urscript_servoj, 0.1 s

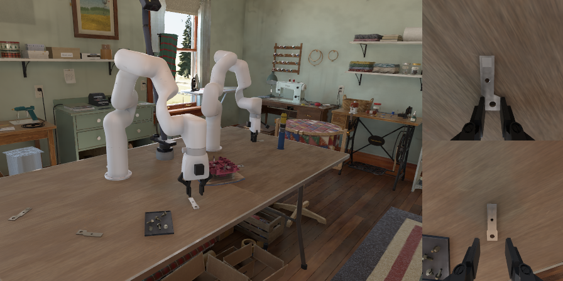R joints 37 17 -30 127 14 39 -155, 530 -268 832, 0 0 -100, 45 89 0, 40. L joints -26 6 -51 153 13 24 -32, 131 676 785, 0 0 -100, 82 -57 0, 23. Camera 1310 -1024 1345, -66 70 -28, 72 69 3
servoj([0.6504, 0.2930, -0.5275, 2.2123, 0.2367, 0.6837, -2.7112]) # right
rq_move(139) # right
servoj([-0.4465, 0.1097, -0.8829, 2.6684, 0.2224, 0.4127, -0.5605]) # left
rq_move(188) # left

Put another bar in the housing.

servoj([-0.4436, 0.1041, -0.8881, 2.6688, 0.2121, 0.4155, -0.5532]) # left
rq_move(230) # left
